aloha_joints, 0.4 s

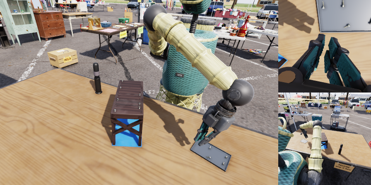R joints 125 -8 55 77 -53 -75 102, 748 225 97, 9 -21 -97, 58 81 -12, 11. Torso joints 432. Base. Camera 1244 162 564, -77 -36 -53, -45 89 5
[2.174, -0.142, 0.952, 1.343, -0.928, -1.308, 1.773, 0.10, 0.432, 0.000, 0.000, 0.000]

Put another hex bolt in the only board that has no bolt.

[2.111, -0.162, 0.958, 1.306, -0.797, -1.150, 2.193, 0.10, 0.433, 0.000, 0.000, 0.000]
